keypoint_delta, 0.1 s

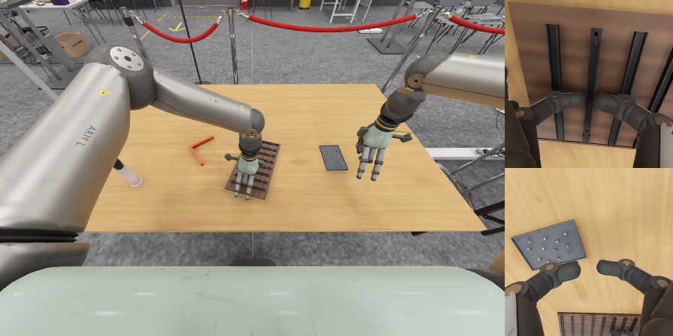R 402 501 403, 0 100 0, -17 0 -99, 16, tips 0 -18 129, 23 103 129, 0 16 130, -23 102 129. L -16 624 379, -4 100 -4, 29 5 95, 11, tips 0 16 129, 23 -92 138, 0 -12 130, -23 -91 138. Base. Head 0 55. Camera 633, 0 82 57, 100 0 0

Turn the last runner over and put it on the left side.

R500500500501500504499500496t500500501i500500500m500500501r500500500 L500500500501500504499500495t500500501i500497498m500499500r500497498 B500500500
